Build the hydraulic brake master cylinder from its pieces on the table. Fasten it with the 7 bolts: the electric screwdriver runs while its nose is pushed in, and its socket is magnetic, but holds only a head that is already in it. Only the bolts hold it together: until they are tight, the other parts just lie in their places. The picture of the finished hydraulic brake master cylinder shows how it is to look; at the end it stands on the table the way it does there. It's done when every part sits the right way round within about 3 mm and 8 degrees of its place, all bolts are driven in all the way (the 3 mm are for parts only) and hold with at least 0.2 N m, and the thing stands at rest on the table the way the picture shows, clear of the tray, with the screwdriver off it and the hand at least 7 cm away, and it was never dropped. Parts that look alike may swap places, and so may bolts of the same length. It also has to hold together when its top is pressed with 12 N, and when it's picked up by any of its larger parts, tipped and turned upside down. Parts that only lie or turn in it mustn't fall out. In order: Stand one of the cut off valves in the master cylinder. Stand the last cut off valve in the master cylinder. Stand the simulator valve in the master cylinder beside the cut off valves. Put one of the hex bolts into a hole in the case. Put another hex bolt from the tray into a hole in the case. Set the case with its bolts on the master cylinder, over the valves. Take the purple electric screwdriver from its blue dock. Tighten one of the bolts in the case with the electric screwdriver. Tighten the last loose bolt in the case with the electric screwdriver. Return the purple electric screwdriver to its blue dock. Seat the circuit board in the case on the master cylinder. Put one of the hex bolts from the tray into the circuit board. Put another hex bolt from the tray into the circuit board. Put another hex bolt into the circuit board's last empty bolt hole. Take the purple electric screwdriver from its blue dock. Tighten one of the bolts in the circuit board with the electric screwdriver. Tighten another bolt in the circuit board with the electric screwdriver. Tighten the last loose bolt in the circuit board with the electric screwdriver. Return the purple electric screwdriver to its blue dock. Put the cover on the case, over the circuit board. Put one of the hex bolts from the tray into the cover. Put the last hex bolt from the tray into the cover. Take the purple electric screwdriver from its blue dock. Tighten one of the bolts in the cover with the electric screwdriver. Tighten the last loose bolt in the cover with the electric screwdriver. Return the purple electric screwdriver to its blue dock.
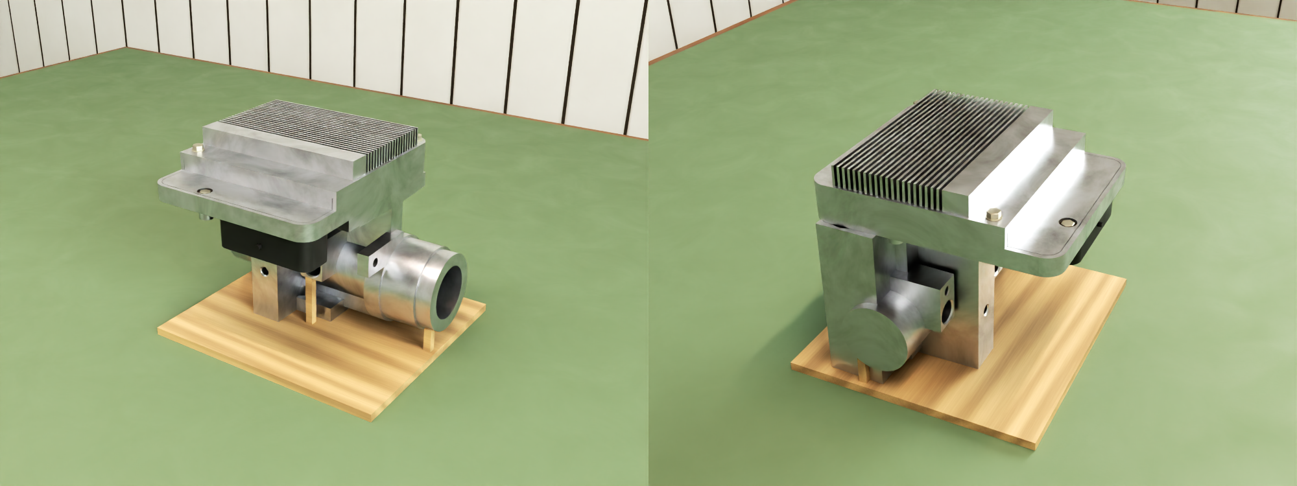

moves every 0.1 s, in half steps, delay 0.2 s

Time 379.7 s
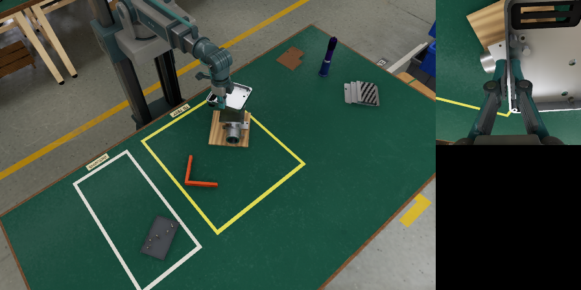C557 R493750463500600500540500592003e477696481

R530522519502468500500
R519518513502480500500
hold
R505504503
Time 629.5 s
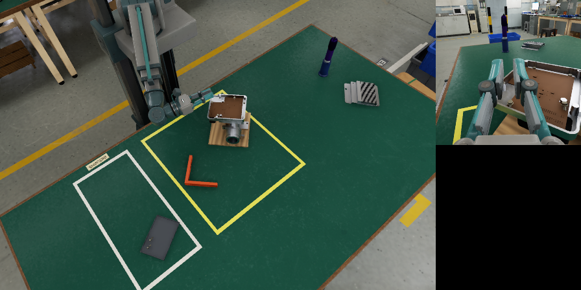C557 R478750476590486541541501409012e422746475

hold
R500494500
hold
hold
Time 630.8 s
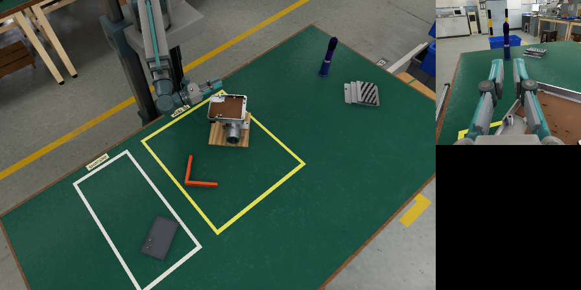C557 R489742484590486541541501409012e433741484

hold
hold
hold
hold
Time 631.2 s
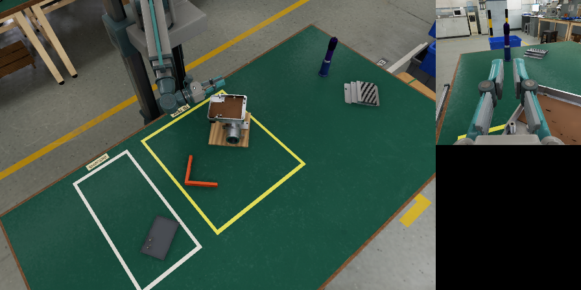C557 R490742485590486541541501409012e435741485

hold
hold
hold
hold
hold
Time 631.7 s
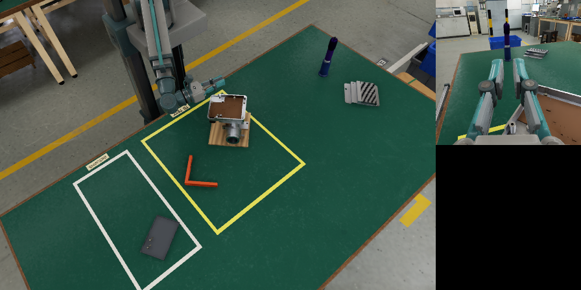C557 R490742485590486541541501409012e435741485

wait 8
R507498505
R518498511
R545494524
R574490536
R599486548498500502500
R615486557499500504500
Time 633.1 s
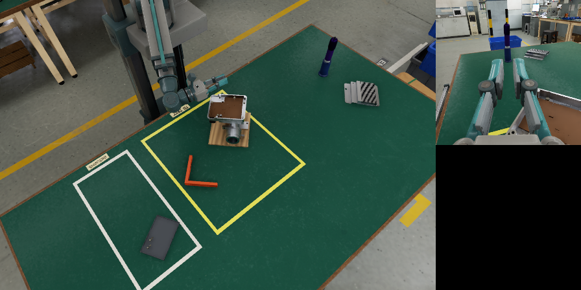C557 R494741487590486541541501409012e437740487

R622486560497500507500
R626486559499500504540
R626484559499502504540
R623486557498502502540
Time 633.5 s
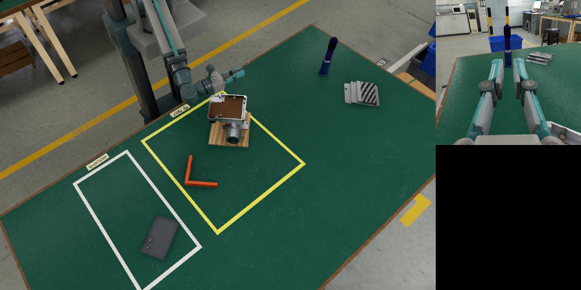C557 R513739496590489541542501409012e450737494

R622490560496502503540
R622494560496500503530
R624502561499500504500
R626512561499500504500
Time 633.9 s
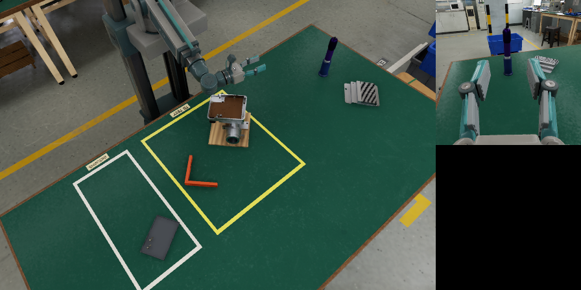C557 R533737505591491541541501409054e466734501

R626526561
R624540559499502504500
R619552558
R613560557
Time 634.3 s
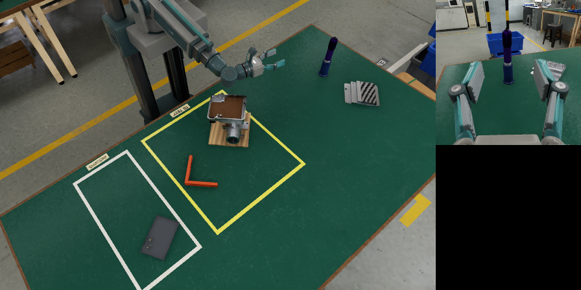C557 R553739515591493541542501409062e483735508

R610568554498500502500
R612574551497500505500
R612576549497500505500
R609578548497500505500
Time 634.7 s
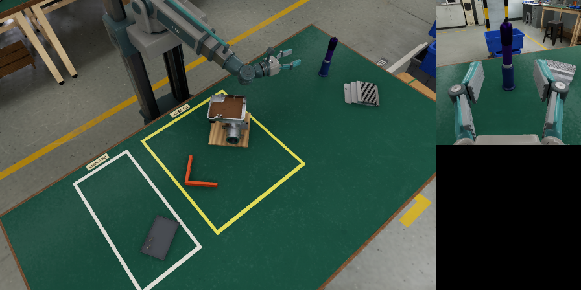C557 R572748524591494541541501409062e499742514

R605576547499500504500
R601572546499500504500
R585560540
R561546533498500502500
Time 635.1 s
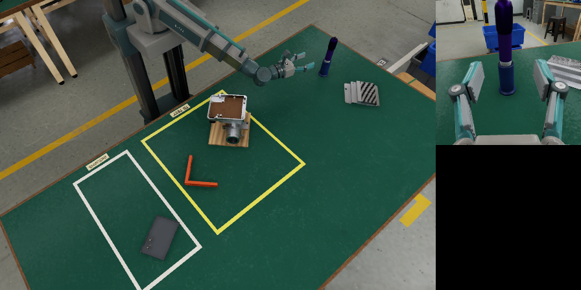C557 R590761532591497541541501409062e516751519

R537528521
R517516513
hold
hold
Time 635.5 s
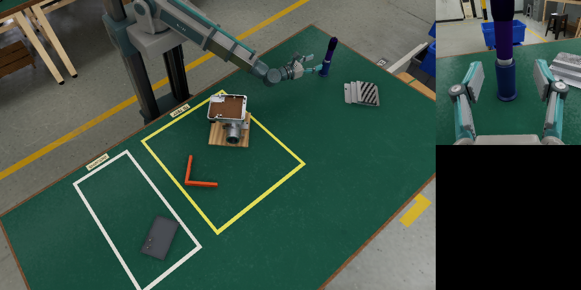C557 R600768537591498541541501409062e527758523

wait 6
R502500500500500500494
R509500506
R522500516500500500490
R540502527
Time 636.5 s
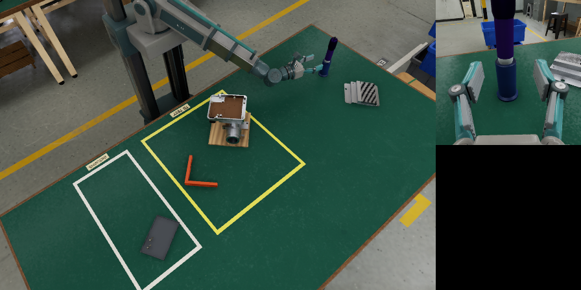C557 R600768537591498541541501409062e528759524

R556502534
R562504537
R561502533500500500494
R552502528
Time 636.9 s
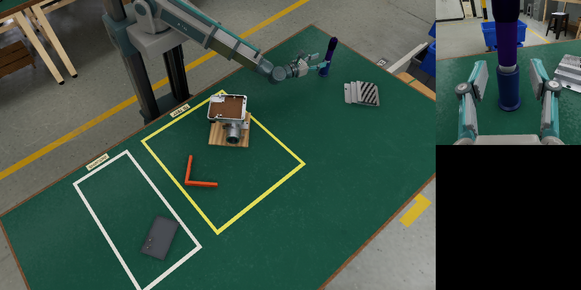C557 R606769541591498541541501409052e532759526

R543500520
R527498513
hold
hold
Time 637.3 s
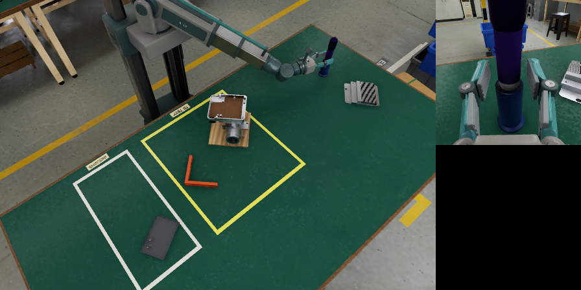C557 R614769545591498541541501409046e541760530

R500500500500500500460
R500500500500500500460
R500500500500500500460
hold
R500500500500500500466
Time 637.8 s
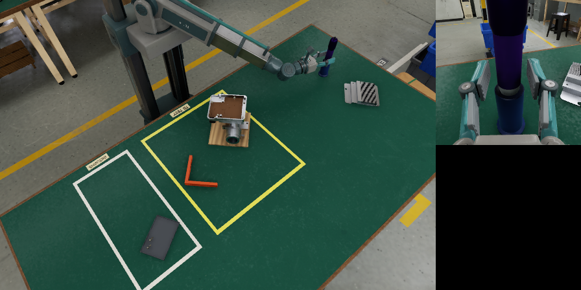C557 R616769546591498541541501409046e543760531

hold
hold
hold
hold
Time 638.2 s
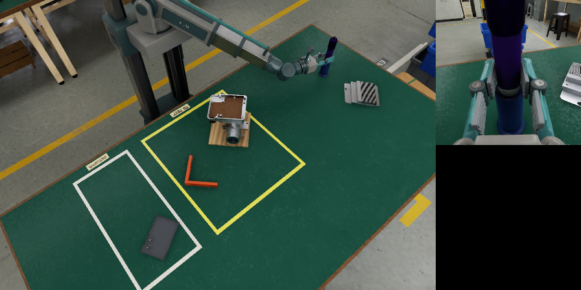C557 R616769546591498541541501409029e543760531

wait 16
R500492500
R500478502
R498450502
R496424501
R496406501
R498398502
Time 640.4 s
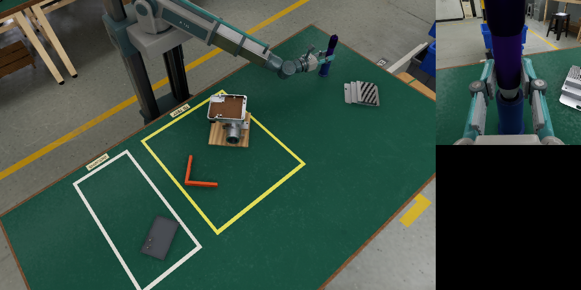C557 R616765546591499541541501409029e543757531

R487404496
R471414485
R442434464
R416456445
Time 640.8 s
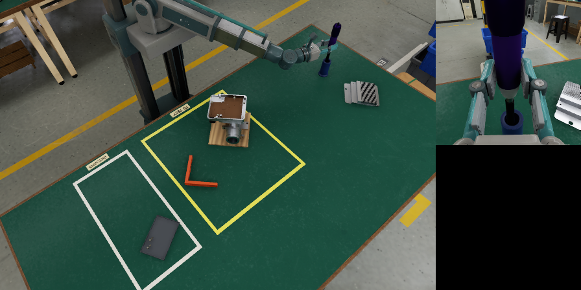C557 R615749546591499541541501409029e541744531

R396474435
R387480431
R385482431
R385482433
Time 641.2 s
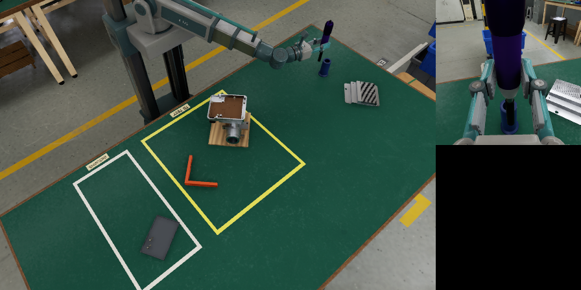C557 R602742538591499541541501409029e530737526

R383480431
R378478428
R377478424
R377480422
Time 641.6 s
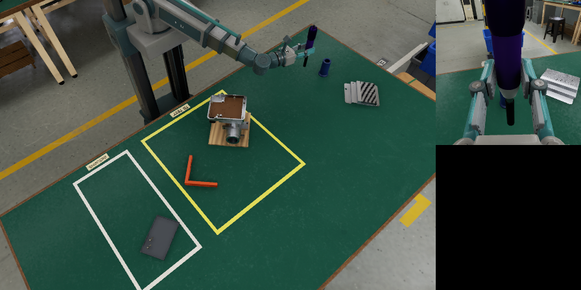C557 R583739527591499541541501409029e513734518

R379482424
R381482425
R382482427
R384480429
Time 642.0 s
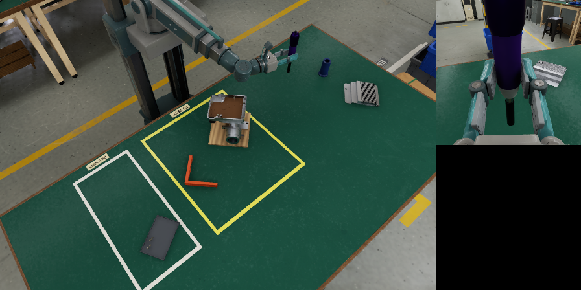C557 R565736516591499541541501409029e495731509

R385480431
R387482431
R384482429
R381484423
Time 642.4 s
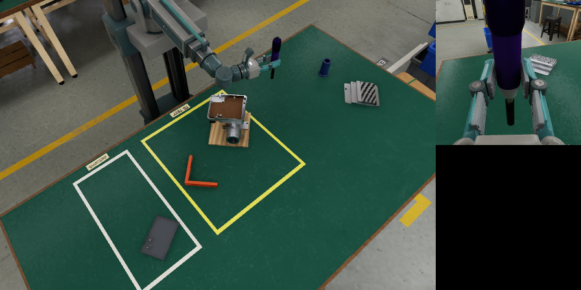C557 R543733503591499541541501409029e479728500

R380486420
R382488417
R389498422
R397510431
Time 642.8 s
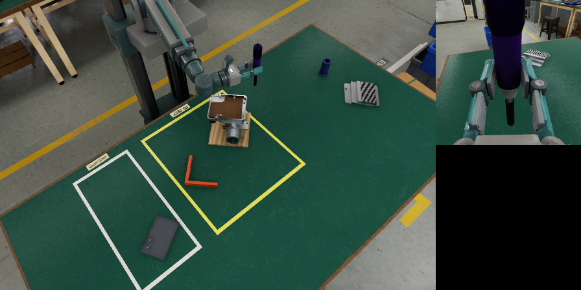C557 R524731491591499541541501409029e463726491

R417520449
R440524465
R466518480
R486512491
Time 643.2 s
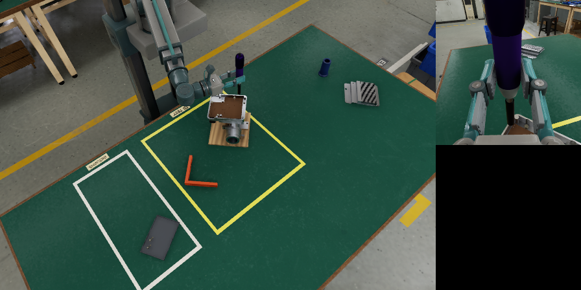C557 R508732481591498541541501409029e450727482

R495504497
hold
hold
hold
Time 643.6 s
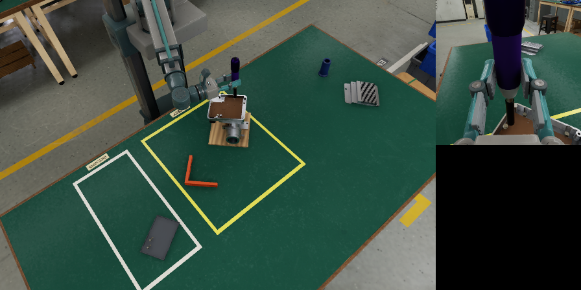C557 R505734479591499541541501409029e446729480

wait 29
R498500502
R499502504
R497502507
R496502511
R494502513
R494504513
R496508509
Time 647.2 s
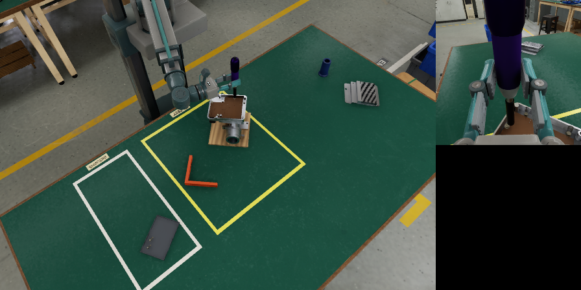C557 R505735480591499541541501409029e446729480

R499510506
R501510504
R500508502
R500508502
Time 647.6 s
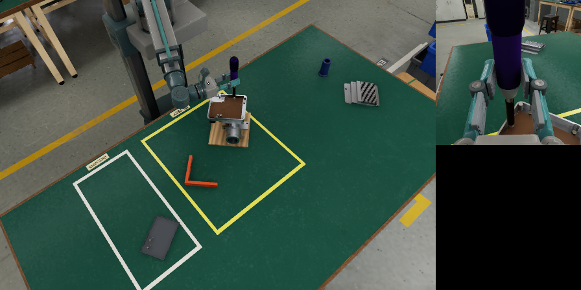C557 R504736482591499541541501409029e445730482

hold
R500504502
R498502502
R498502500
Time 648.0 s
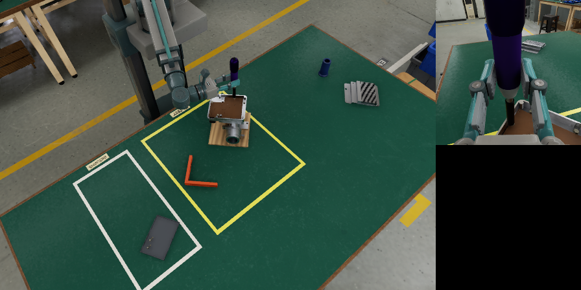C557 R504737482591499541541501409029e446731482

R500498500
hold
hold
hold
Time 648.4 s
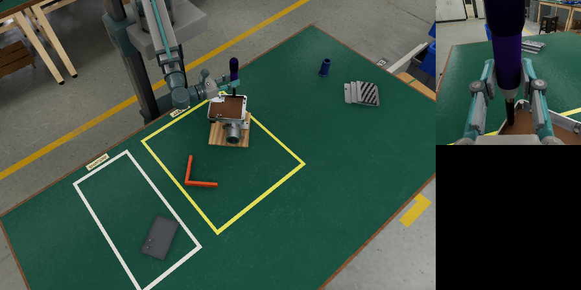C557 R504737482591498541541500409029e445732482

hold
hold
hold
R500500502
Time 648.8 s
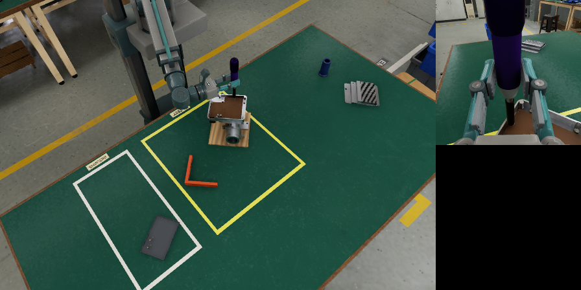C557 R504737482591499541541501409029e446731482

R500502502
R500504500
R500506500
R502508502
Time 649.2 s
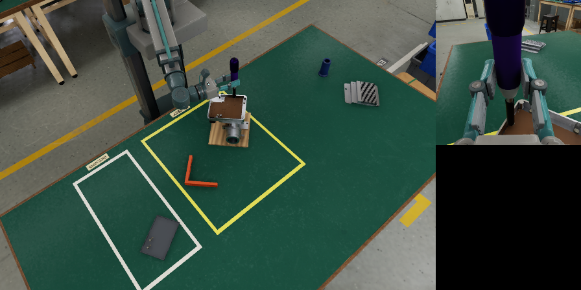C557 R504737482591499541541500409029e446731482

R502506502
R503504504
R501502504
R498502502
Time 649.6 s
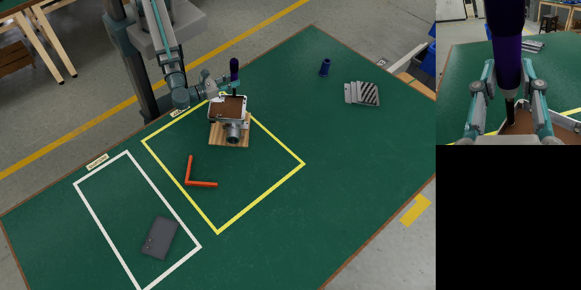C557 R504738482591498541541500409029e446732482

R496504503
R498504500
hold
R502504498
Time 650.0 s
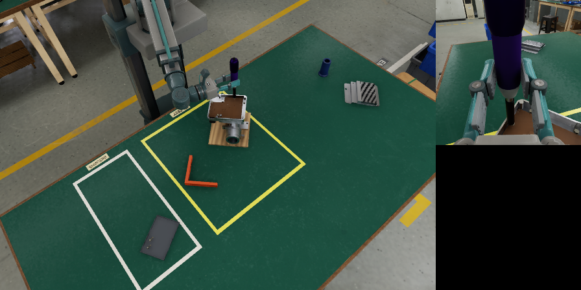C557 R504738482591498541541499409029e446732483

R502504500
hold
R502504502
hold
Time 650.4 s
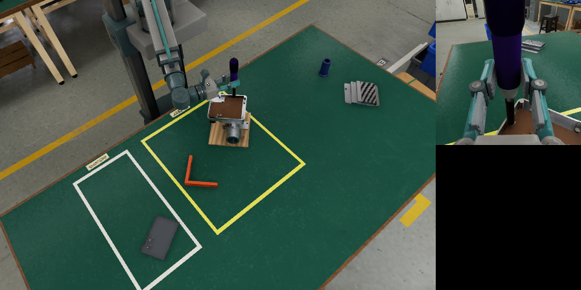C557 R504738482591498541541500409029e446732482

hold
hold
hold
hold
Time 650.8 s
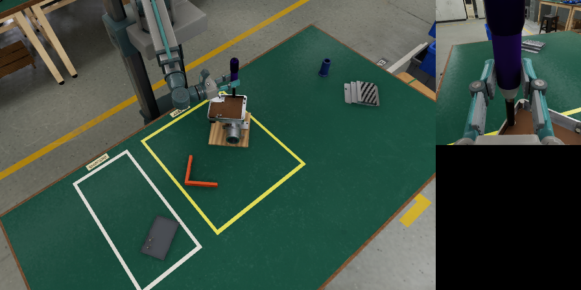C557 R504738482591498541541500409029e446732482

hold
hold
R502502498
R501502496
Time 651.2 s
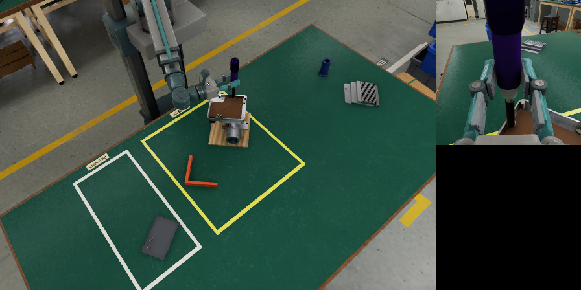C557 R504738483591498541541501409029e446732483

R503500493
R502502491
hold
hold
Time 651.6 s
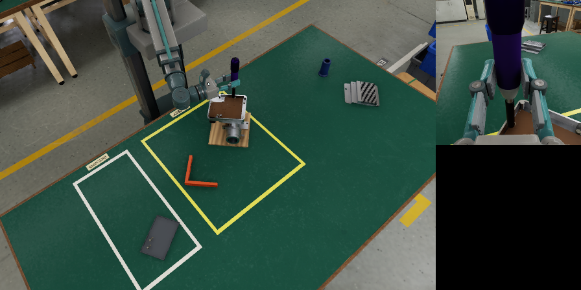C557 R504738482591498541541501409029e446732482

R500502498
R500500500
R498502502
R499502504
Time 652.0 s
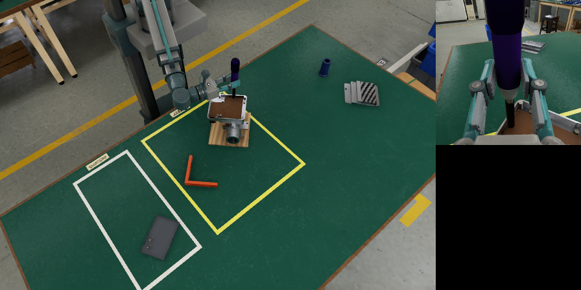C557 R504738482591498541541501409029e446732482

hold
R498502502
hold
hold
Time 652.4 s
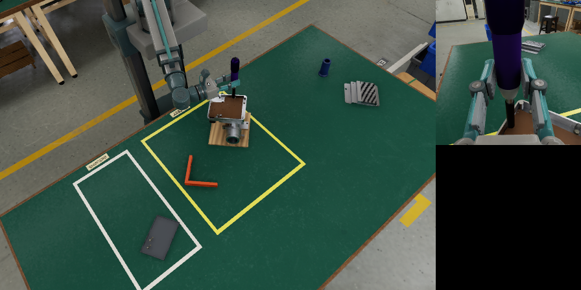C557 R504738482591498541541500409029e446732482

hold
hold
hold
hold
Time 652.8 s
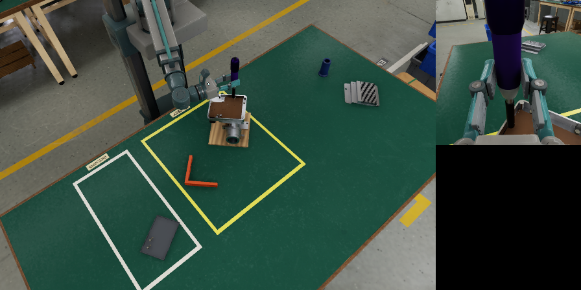C557 R504738482591498541541500409029e446732483

R500504498
hold
R502504498
hold
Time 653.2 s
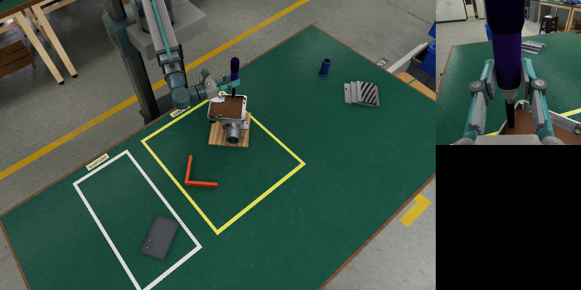C557 R504738482591498541541500409029e446732482

R504504501
R502504502
R501504504
hold
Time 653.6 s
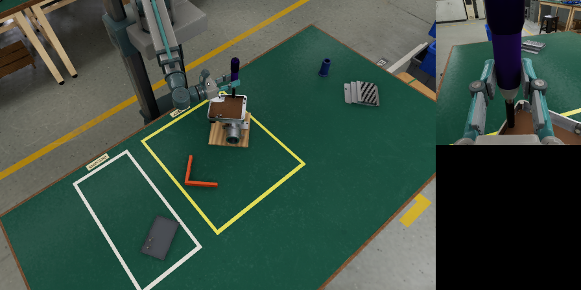C557 R504738482591498541541501409029e446732482

R496504503
R496506501
hold
R496504499
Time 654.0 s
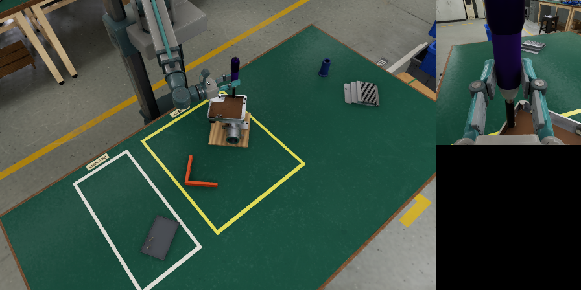C557 R504738483591498541541500409029e446732483

R495504497
R499504494
hold
R505504493
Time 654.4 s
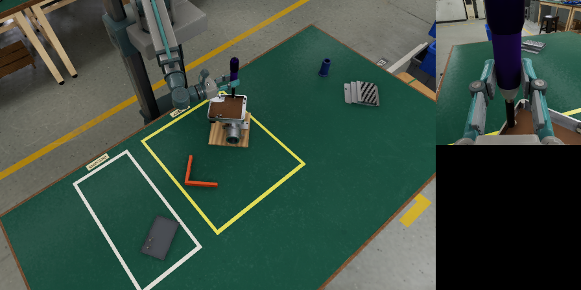C557 R504738483591498541541500409029e445732483

R505504495
R507504496
R506506499
hold
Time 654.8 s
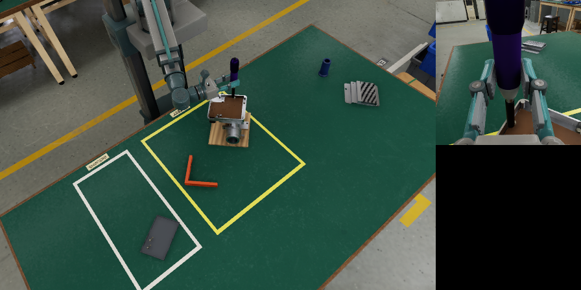C557 R504738482591498541542501409029e446732482

R502504502
R500504502
R498504500
R498506498
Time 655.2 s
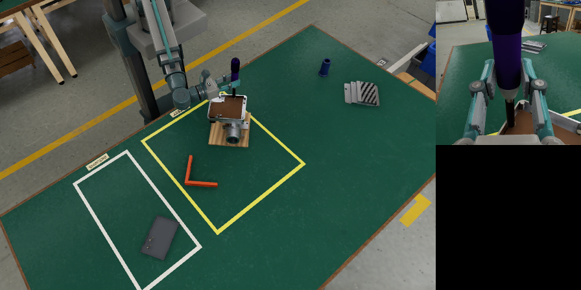C557 R505738483591498541541501409029e446733482

hold
hold
R500504498
hold
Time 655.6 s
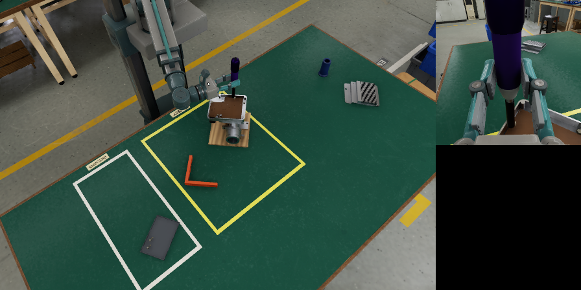C557 R504738483591498541541501409029e446733483

hold
hold
hold
hold
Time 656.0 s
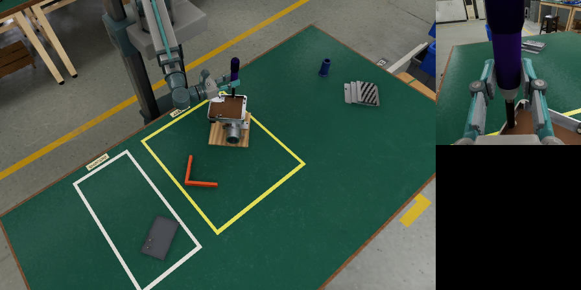C557 R504738483591498541541501409029e446732483

R501502494
R500502492
R502502487
R502502487
